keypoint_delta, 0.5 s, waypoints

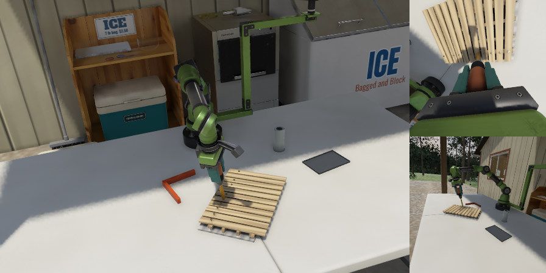R -15 701 1019, 11 96 27, -34 29 -89, 33. Camera 1622, -4 49 87, 100 8 0

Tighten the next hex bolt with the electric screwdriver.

R521484554465526407487496464
